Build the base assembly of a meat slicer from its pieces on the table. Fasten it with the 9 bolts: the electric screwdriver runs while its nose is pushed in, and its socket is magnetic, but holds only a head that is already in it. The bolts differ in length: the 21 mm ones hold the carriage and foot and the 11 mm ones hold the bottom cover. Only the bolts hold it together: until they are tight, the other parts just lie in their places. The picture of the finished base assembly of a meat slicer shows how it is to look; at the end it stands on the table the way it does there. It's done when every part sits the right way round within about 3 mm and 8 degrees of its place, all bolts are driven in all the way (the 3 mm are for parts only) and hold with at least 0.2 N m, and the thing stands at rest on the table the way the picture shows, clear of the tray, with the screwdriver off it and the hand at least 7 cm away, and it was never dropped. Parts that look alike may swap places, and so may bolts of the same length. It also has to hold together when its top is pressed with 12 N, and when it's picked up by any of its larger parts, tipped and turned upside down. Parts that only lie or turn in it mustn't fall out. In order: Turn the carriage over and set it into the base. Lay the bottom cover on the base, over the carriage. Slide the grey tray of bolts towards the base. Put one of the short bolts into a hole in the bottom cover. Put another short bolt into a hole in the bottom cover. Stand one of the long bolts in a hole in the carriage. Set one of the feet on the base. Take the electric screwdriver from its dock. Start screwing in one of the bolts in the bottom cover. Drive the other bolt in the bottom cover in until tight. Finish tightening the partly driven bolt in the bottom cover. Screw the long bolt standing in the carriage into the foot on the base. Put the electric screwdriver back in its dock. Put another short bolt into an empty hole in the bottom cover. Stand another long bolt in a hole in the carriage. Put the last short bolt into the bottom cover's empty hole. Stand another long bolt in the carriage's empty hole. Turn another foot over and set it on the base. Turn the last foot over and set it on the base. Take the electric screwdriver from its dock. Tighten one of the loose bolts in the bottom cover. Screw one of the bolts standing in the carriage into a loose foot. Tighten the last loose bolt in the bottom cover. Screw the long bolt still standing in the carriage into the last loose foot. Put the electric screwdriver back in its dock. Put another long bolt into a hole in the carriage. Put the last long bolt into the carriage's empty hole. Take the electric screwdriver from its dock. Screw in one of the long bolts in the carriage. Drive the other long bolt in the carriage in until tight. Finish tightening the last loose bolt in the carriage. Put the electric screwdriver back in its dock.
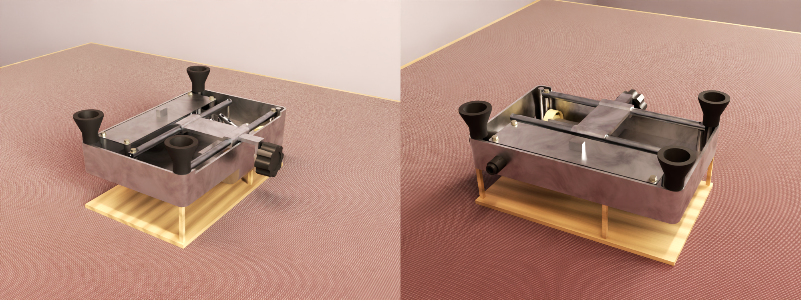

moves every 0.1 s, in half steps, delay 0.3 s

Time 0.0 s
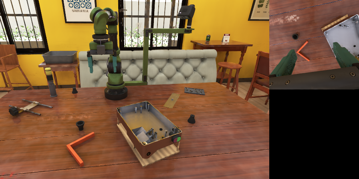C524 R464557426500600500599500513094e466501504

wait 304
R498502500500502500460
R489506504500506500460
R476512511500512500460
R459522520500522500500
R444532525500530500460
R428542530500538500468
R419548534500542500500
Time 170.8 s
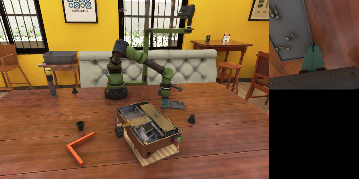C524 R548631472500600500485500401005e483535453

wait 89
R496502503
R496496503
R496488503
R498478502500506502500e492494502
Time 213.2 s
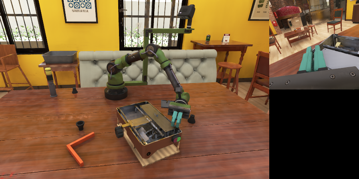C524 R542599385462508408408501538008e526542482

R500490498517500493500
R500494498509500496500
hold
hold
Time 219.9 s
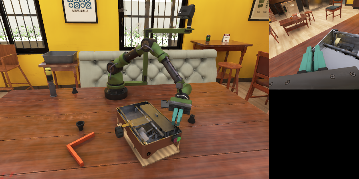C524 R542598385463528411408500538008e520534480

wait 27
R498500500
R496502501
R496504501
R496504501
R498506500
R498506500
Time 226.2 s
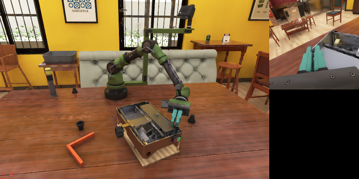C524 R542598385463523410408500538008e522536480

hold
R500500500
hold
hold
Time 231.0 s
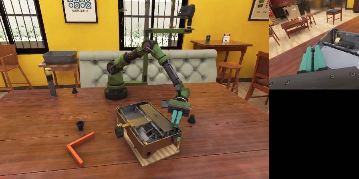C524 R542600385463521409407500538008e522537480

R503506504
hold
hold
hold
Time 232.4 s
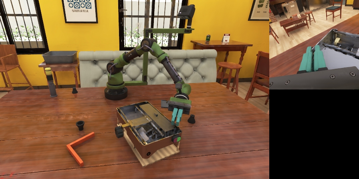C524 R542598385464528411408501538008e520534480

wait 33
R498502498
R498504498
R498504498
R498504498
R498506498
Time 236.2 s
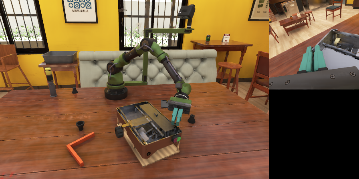C524 R542598385464528411407500538008e519534480

R498506500
R500506500
R500508500
R500506500
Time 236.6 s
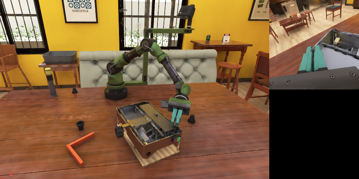C524 R542599385464528411408500538008e520534479

R502504500
R502504498
hold
R500504498
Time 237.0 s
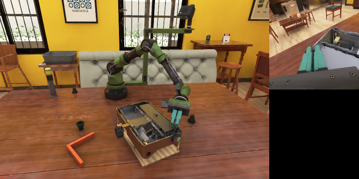C524 R541600385464528411408500538008e520535479

R497504496
R496504499
hold
R496504503500500500500
R499504504496500501500
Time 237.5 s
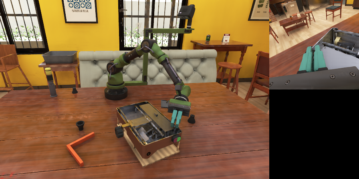C524 R542600384464528411407500538008e520535479

R503504504491500504500
R507504505485500507500
R507506505481500508500
R507506505479500508500
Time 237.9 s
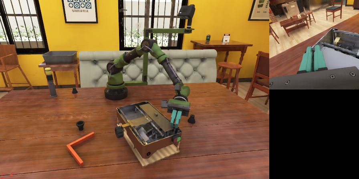C524 R541600385464526410407501538008e521535480

R505508503487500505500
hold
hold
hold
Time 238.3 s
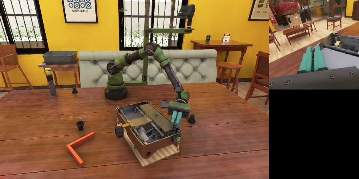C524 R542600385462510408408500538008e526541481

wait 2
R500504500507498497500
R500502500513498495500
R498496498519500492500
R496490499523502492500
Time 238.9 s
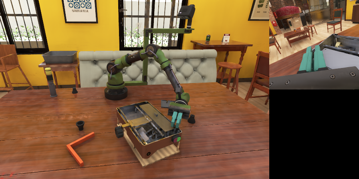C524 R542600385462508408408500538008e527543481

R496488499519500492500
R500492498513500493500
R500496498507500497500
hold
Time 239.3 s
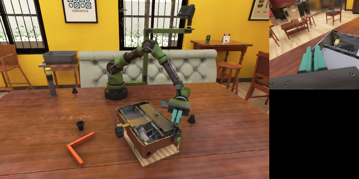C524 R542598385463523410408500538008e522536480

hold
hold
hold
hold
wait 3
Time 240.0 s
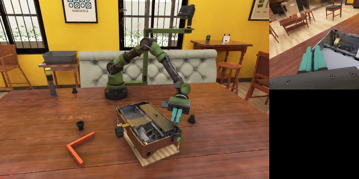C524 R541598385464528411407501538008e519534480

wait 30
R502502500
R504504499
R504504501
R504504501
R502506500
R500506500
R500506500
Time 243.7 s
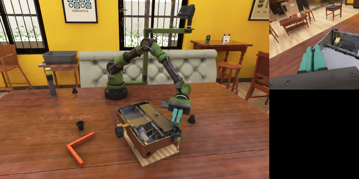C524 R542598385464528411407501538008e520534480

R500508500
R502506498
hold
R502504498
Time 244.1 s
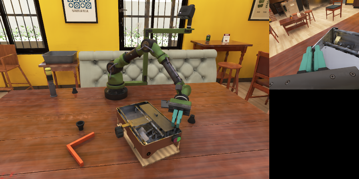C524 R542600385464528411407501538008e520535479

R499504496
R497504496
R496504499
R494504501
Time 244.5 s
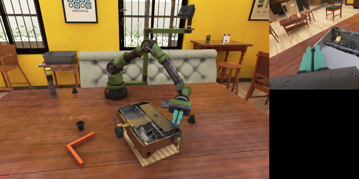C524 R543600384464528411407501538008e521536479

hold
R496504503498500502500
R499504504496500503500
R503504506489500504500
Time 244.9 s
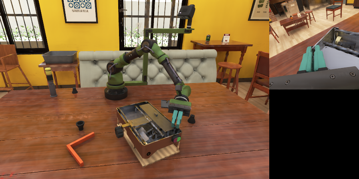C524 R542600384464528411407501538008e520536479

R505504505483500507500
R507506505479500508500
R507506503481500508500
R505506503491500504500
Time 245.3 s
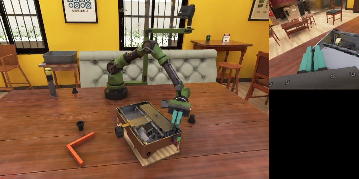C524 R542600385463520409407500538008e522537480

R502506502498500500500
hold
hold
hold
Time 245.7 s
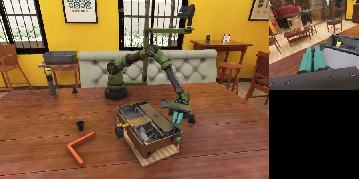C524 R543600385462508408408500538008e527543481

R502506502504500497500
R500504502509500496500
R498500500515498493500
R496494499521500492500
R495488497523500492500
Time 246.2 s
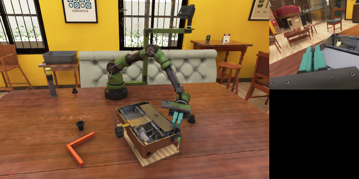C524 R543600385462509408408500538008e527543481

R500488498517500493500
R500492500511500496500
R500496500
hold
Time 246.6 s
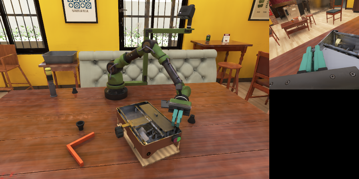C524 R542598384464525410407500538008e522536480

hold
hold
hold
hold
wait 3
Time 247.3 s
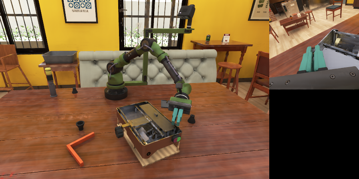C524 R542598385464528411407500538008e520534480

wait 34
R498500500
R496502501
R494504501
R494504503
R496504503
R498506502
R498508500
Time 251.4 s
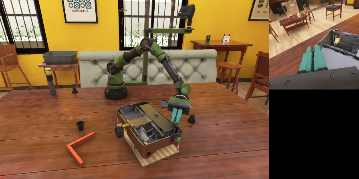C524 R541598385464528411407500538008e520534480

R500508500
R500506498
R502504498
hold
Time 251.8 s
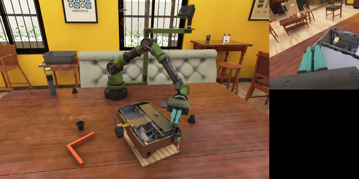C524 R541599385464528411407500538008e520534480

R500502498
hold
R498502498
R496502499
R496502501
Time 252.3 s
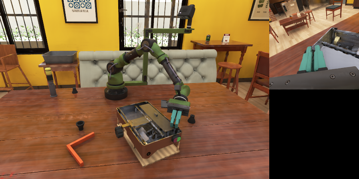C524 R541600385464528411407500538008e520535480

R496502503
R499502504496500501500
R501502504493500503500
R505502505485500507500
R507502505481500508500
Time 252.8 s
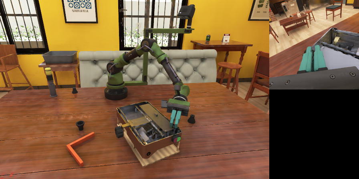C524 R541600385464528411407500538008e520534480

R507504505479500508500
R507506505483500505500
R505506503
hold
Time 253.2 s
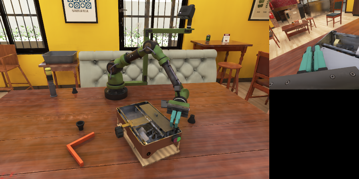C524 R541600385463517409407500538008e524538481

hold
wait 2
R502504502506498497500
R500500500511498496500
R498496498517500493500
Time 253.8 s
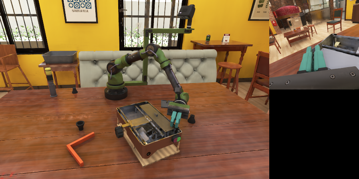C524 R541600386462508408408500538008e527542482

R497490496523502492500
R497488496521500492500
R500490498515500493500
R500494498507500497500
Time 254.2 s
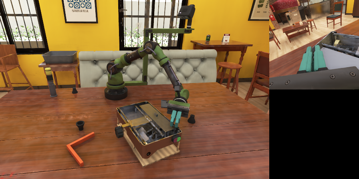C524 R541599386463518409408500538008e524538482

hold
hold
hold
hold
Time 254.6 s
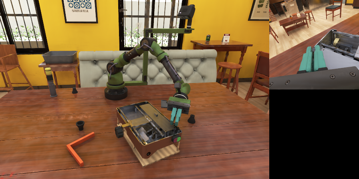C524 R541598385464528411407501538008e519533480

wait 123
R500496500
R500490502
R502488512504498499500
R507490523507498497500
R512498542513498495500
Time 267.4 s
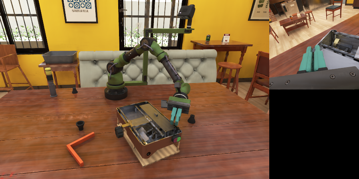C524 R541597385464528411407501538008e519533481

R516510562519496494500e479468518
R521522579523492492500
R525532589527492491500
R528538594531492490500
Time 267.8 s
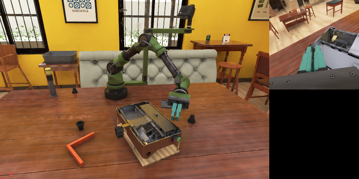C524 R543596392467536413407500536008e517528483

R527538597531492490500
R527538599531492492500
R527538597531492492500
R525538597531494492500
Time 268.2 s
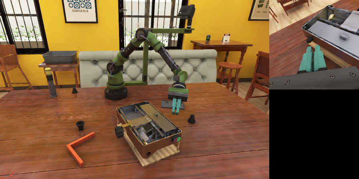C524 R549603412476556421405501530008e512521489

R525538599531494492500
R527536599529492494500
R527536597529492494500
R525536597531492494500
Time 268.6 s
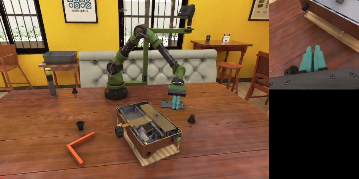C524 R555611435484574434403501524008e510517493

R525534599531492494500
R523532589527492495500
R519532576524492497500
R513530557518496499500
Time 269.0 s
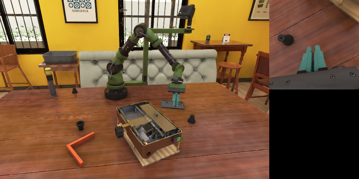C524 R561619457492588452402501518008e509516494

R509526535512498498500e507512482
R505522517
R501518504502500500500e505512483
R500512500
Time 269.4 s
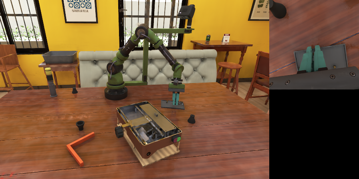C524 R565626472496594466401501514008e511518494

R500508498
hold
hold
R500500500
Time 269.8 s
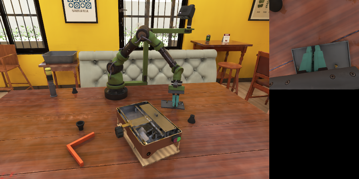C524 R565629473496595468401501513008e512520490

hold
hold
R500500500500500500514
R500500500500500500510
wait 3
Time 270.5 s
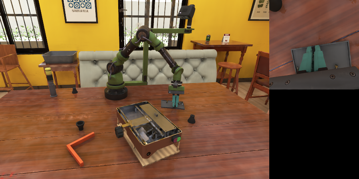C524 R565629473496595468401501513009e512520490

hold
hold
hold
hold
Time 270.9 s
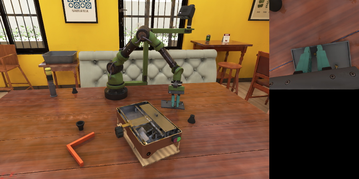C524 R565629473496595468401501513018e512520490

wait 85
R500496500
R500490500
R500482500500494500500
R498478502502486500495
R497476505506474501500
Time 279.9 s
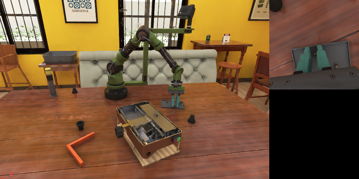C524 R565629473496595468401501513018e512520490

R497476507508460500500
R496482509508446500500
R494488511511434502500
R492492512511428504500
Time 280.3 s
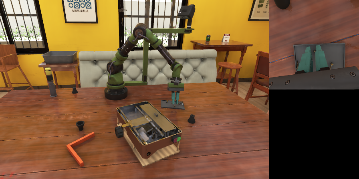C524 R565624474501596471400501498013e508517490

R489492514511426506500
R489492514510426508500
R488492512508426509500
R486494513508426511500
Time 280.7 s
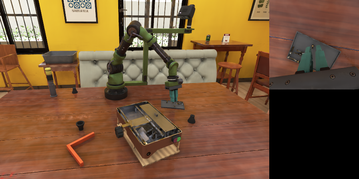C524 R563621476512598481414501449013e499514485

R486494513507426513500e478524449
R486492513504426511500
R486490511504426511500
R485492509502432512500
